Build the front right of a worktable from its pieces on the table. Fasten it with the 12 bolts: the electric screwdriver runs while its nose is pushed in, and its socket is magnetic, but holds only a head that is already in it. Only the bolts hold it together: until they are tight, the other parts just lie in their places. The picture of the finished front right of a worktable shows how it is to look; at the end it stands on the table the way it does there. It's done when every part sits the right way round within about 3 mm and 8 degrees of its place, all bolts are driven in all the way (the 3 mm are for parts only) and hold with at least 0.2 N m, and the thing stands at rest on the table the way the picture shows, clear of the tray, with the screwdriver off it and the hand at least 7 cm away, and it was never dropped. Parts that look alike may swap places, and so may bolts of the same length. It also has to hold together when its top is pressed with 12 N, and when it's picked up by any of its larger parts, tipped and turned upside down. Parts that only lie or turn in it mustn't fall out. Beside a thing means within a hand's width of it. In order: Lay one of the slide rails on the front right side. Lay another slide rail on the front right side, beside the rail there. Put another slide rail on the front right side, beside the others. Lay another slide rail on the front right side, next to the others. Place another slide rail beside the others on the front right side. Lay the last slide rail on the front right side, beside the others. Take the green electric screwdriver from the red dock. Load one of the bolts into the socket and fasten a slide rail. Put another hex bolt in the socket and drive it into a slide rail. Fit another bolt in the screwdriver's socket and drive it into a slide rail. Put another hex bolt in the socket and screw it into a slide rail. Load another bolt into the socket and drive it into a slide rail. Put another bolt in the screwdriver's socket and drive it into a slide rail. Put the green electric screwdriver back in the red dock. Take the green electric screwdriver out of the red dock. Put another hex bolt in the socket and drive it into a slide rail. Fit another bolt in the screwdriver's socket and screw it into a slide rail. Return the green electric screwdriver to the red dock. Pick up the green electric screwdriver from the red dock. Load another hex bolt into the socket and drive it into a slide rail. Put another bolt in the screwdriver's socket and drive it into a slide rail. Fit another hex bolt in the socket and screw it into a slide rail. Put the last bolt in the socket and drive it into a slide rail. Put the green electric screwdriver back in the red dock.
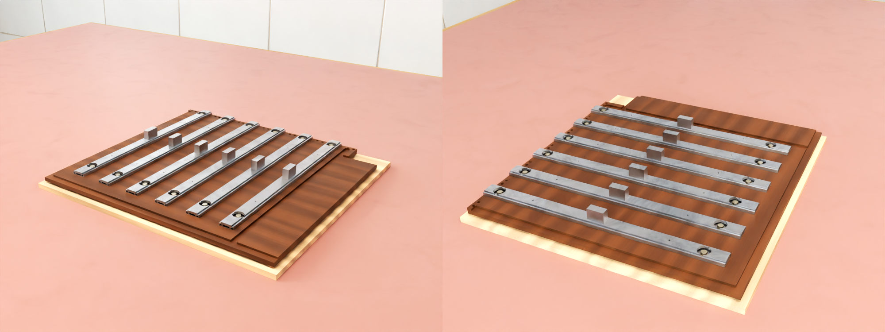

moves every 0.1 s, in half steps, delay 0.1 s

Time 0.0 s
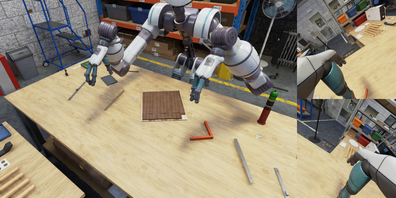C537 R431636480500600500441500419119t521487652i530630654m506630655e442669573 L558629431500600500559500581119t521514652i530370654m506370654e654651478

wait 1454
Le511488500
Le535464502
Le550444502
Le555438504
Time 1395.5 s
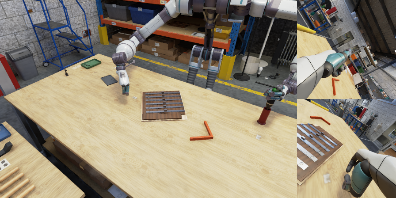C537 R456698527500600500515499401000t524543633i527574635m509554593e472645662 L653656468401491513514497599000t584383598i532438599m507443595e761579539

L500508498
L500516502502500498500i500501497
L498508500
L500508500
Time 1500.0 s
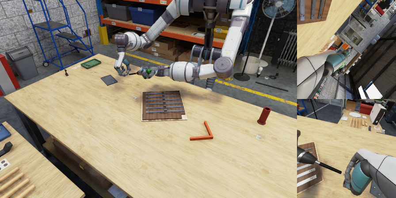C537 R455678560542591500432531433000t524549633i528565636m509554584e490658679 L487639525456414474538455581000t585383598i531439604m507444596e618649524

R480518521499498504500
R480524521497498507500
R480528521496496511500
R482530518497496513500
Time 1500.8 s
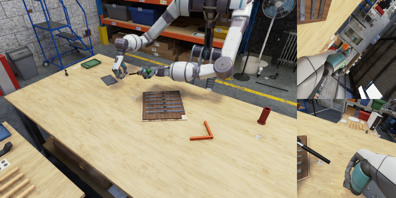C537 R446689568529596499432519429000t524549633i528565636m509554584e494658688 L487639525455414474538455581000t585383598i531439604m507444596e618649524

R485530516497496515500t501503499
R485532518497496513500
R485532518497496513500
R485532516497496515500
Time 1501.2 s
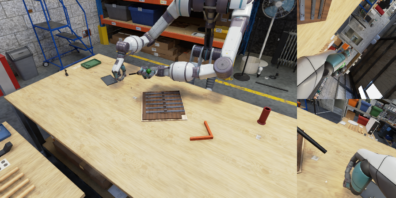C537 R442696571519598497433511427000t524549633i528565636m509554584e497659693 L487639525455414474538455581000t585383598i531439604m507444596e618649524

R485530516497496515500m500500501
R487530513497496513500
R487530513497496513500
R490532510498498511500
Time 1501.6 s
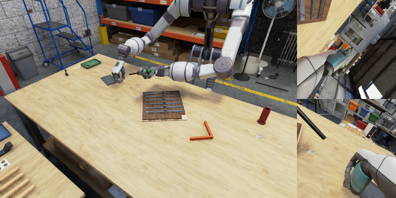C537 R439703574509599496434503425000t524549634i528565636m509554584e501659698 L487639525455414474538455581000t585383598i531439604m507444596e618649524

R493530506497498507500
R498526502
R500522502
R502516500
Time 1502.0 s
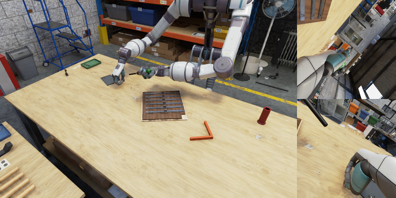C537 R437709575505600494435499424000t524549634i528565636m509554585e503660699 L487639525455414474538455581000t585383598i531439604m507444596e618649524

R502512500
R500508500
R500508502
R500506502
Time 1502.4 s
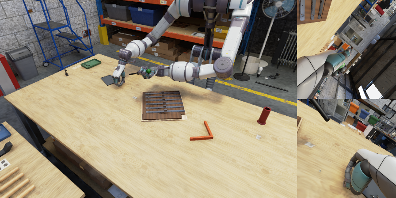C537 R437711575505600494435499424000t524549634i528565636m509554585e505661699 L487639525456414474538455581000t585383598i531439604m507444596e618649524

R500504500
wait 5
Rt501502499i500500499m500500502
Rt500498499i499504499m500500505
Rt500494500i499508500m500500507
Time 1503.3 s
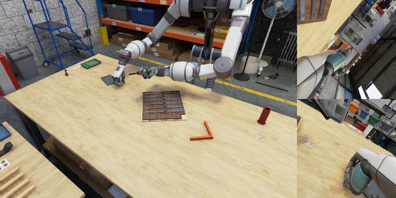C537 R438712575505600494435499424000t524549634i528565636m509554585e505662699 L487639525456414474538455581000t585383598i531439604m507444596e618649524

Rt500494500i499508500m500500506
Ri499505500
hold
hold
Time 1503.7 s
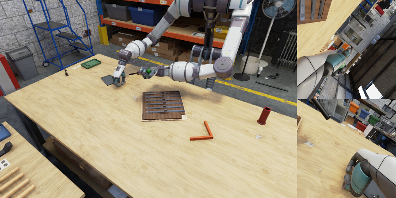C537 R438712575505600494435499424000t524544633i527573635m509554592e505662699 L487639525456414474538455581000t585383598i531439604m507444596e618649524

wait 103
L502498502500500500500
L505498503495504497500
L510496506490508494500
L517492511483510489500
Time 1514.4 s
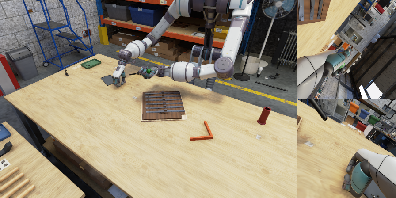C537 R437712575505600494435499424000t524543633i527573635m509554592e505662699 L487639526454414477539457581000t585383598i531439604m507444596e618649523

L521490514479514486500
L524488515474518485500
L524486515472518486500
L522488518472518484500
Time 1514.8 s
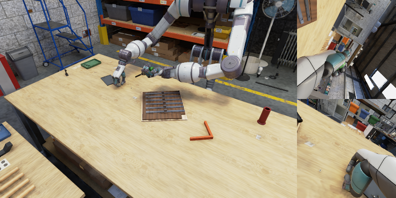C537 R438712575505600494435499424000t524543633i527573635m509554592e505662699 L491637530444417496544466583000t585383598i531439604m507444595e626644515

L522488518472520484500e537444447
L524486517470520484500
L524486517470518484500
L524486517470518484500
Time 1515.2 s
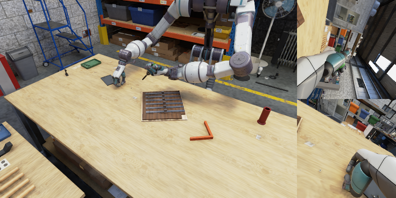C537 R437712575505600494435499424000t524543633i527573635m509554592e505662699 L496635535436426520552477582000t585383598i531439603m507444595e634633504

L522486518470520484500
L520486518470520484500e527424457
L520484518471520482500
L520482518471518482500
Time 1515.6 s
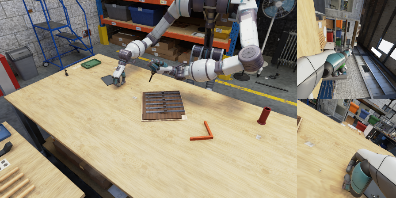C537 R438712575505600494435499424000t524543633i527573635m509554592e505662699 L501633540432440543561488578000t585383598i531439603m507444596e641620496

L520484516470518484500
L520484518470520484500
L520484516469520482500e518414471
L520486518472518484500
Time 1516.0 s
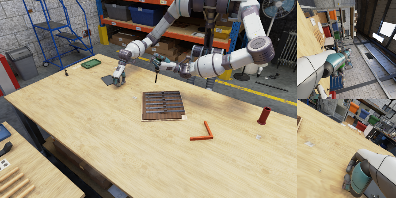C537 R438712575505600494435499424000t524543633i527573635m509554592e505662699 L505631545433459562570495572000t585383598i531439603m507444596e647606489

L518488516474516485500
L513490513479512488500
L508492508486508493500
L503496505493506495500
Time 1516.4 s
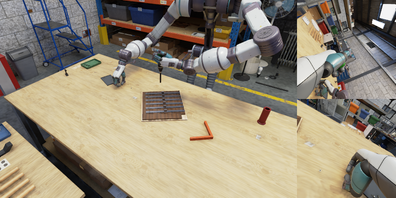C537 R438712575505600494435499424000t524543633i527573635m509554592e505662699 L509630548437476574576499565000t585383598i531439603m507444596e650592485

L500498502
L500498500496502499500
L500500500496500499500
L500498500
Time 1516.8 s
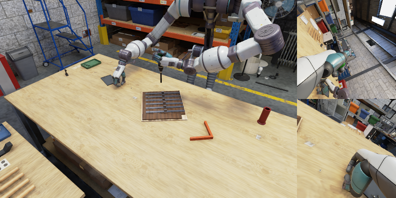C537 R437712575505600494435499424000t524543633i527573635m509554592e505662699 L509630549438478575577500563000t585383598i531439603m507444596e650590485

hold
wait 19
R500494500
R500480500
R507468496t500503500i500498500
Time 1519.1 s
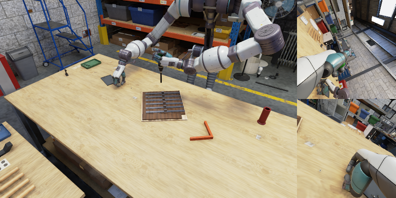C537 R438712575505600494435499424000t524543633i527573635m509554592e505662699 L509630549438478575577500564000t585383598i531439603m507444596e650589485

R534468486t500506500i501495500
R562474474
R582486463t500504500i501495500
R589496458500498500500t500504500i500495500
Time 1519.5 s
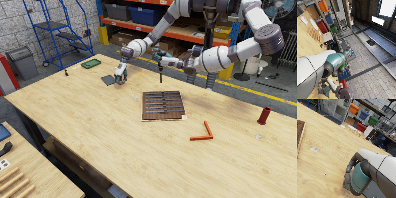C537 R444706572505600494435499424000t524548633i528570635m509554593e506662699 L509630549438478575577500564000t585383598i531439603m507444596e650589485

R589502458t500501499i500498499
R580506462t501507496i501493496m500500497
R559516472t502513493i503488493m500499496
R537526484t503515492i503486492
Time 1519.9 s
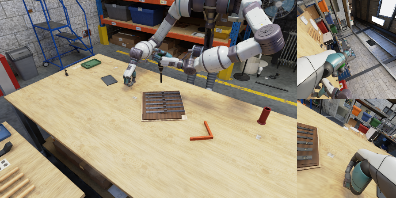C537 R462705563505600494436499423000t524550633i528566635m509554592e513669694 L509630549438478575577500564000t585383598i531439603m507444596e650589485

R517528492500498500500m500500496
R504524499t502514492m500500496
R498514502m500500496
Rm500500496
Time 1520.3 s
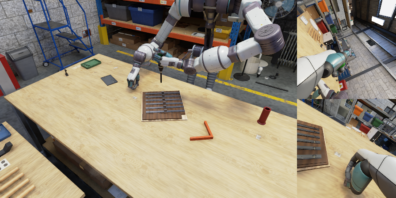C537 R467711561505600495436499423000t523552632i528565634m509554586e516671693 L509630549438478575577500564000t585383598i531439603m507444596e650589485

Ri503487492m500500496
Rm500500496
Rm500501497
R496500501m500501498
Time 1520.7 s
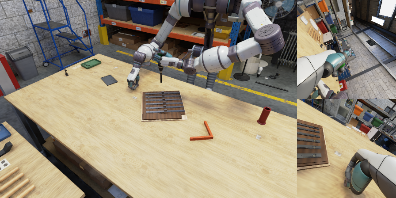C537 R467711561505600495436499423000t523552632i528565634m509554582e516671693 L509630549438478575577500564000t585383598i531439603m507444596e650589485

R467498518m500502498
R438494536
R444486535
R472480521
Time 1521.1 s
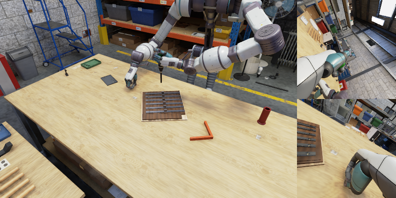C537 R461711565505600495436499423000t523552632i528565634m509556579e513668696 L509630549438478575577500564000t585383598i531439603m507444596e650589485

R491482506
hold
hold
hold
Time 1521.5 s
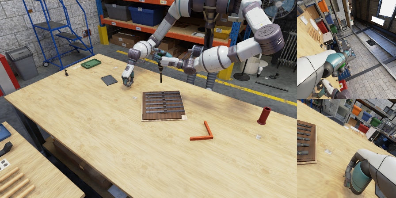C537 R457708567505600494437499423000t523552632i528565634m509556579e511666698 L509630549438478575577500564000t585383598i531439603m507444596e650589485

hold
hold
hold
hold
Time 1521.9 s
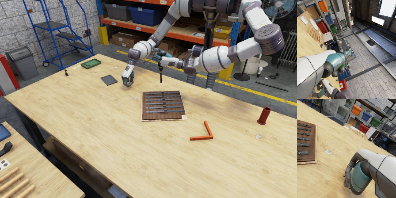C537 R457708567505600495436499423000t523552632i528565634m509556579e511666698 L509630549438478575577500564000t585383598i531439603m507444596e650589485

hold
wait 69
R500500502500496500500t503512493i502489494m500499501
R500502502500488500500t503503497i501498498m500499506
R497504503500476500500t502494500i499506500m500498510
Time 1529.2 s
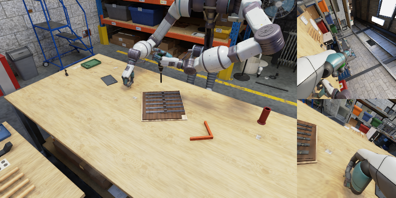C537 R457708567505600495438499421000t523552632i530564634m509555579e510666698 L509630549438478575577500564000t585383598i531439603m507444596e650589485

R495506503500464500500t501491501i498509501m500500507
R491506504500458500500t500493501m500501508
R489504505500456498500i499504501m500500506
R491502504500462498500
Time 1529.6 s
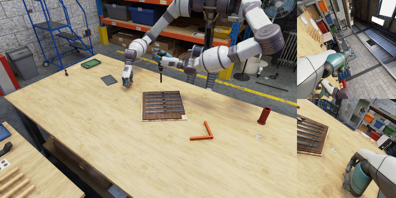C537 R456709568505600497461499408000t524544633i528573635m509555590e500657702 L509630549438478575577500564000t585383598i531439603m507444596e650589485

R493502504500472498500e466468503
R497502503498484498500
hold
R500500502500498500500
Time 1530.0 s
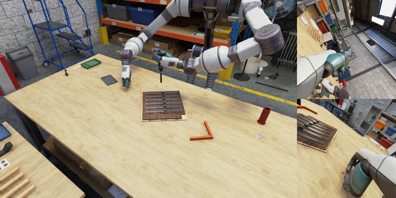C537 R454710569506600497478499402000t524543633i527573635m509554593e492650703 L509630549438478575577500564000t585383598i531439603m507444596e650589485

hold
hold
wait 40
R502500500
R503502497
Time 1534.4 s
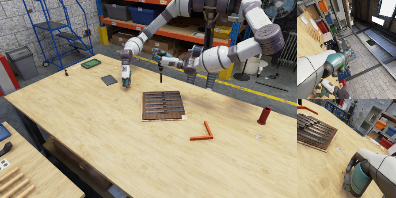C537 R454710569506600497478499402000t524543633i527573635m509554593e492649703 L509630549438478575577500564000t585383598i531439603m507444596e650589485

R507504496
R509506496
R509508496
R505510497
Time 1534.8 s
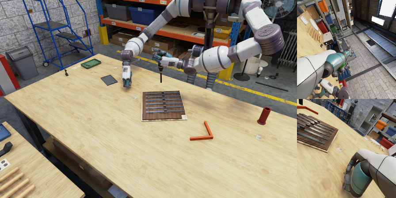C537 R456711568506600497478499402000t524543633i527573635m509554593e492650702 L509630549438478575577500564000t585383598i531439603m507444596e650589485

R502510498
R500510500
R500510500
R500510500
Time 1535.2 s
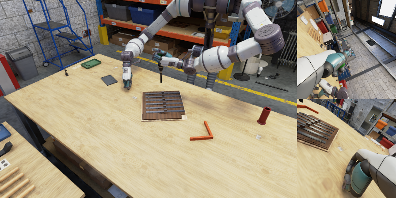C537 R456713568506600497478499402000t524543633i527573635m509554593e493651702 L509630549438478575577500564000t585383598i531439603m507444596e650589485

R500508500
R500500500i499501501
hold
R500500500
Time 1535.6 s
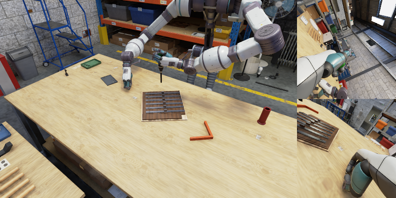C537 R456713567506600497478499402000t524543633i527573635m509554593e493651701 L509630549438478575577500564000t585383598i531439603m507444596e650589485

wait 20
Ri499501500
hold
Ri499501501
hold
hold
hold
hold
hold
hold
hold
hold
Rt500501500i500499500
Rt500504500i500496500
Rt500505500i500495500
Ri500495500
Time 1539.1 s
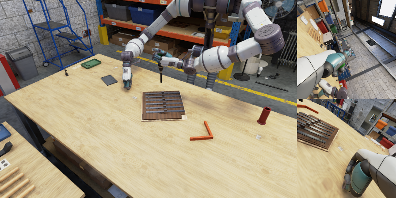C537 R456713567506600497478499402000t524544633i527572635m509554593e493651702 L509630549438478575577500564000t585383598i531439603m507444596e650589485

Rt500504500i500495500
Rt500503500i500496500
R500502500t500504500
Rt500501499i500498499m500500499
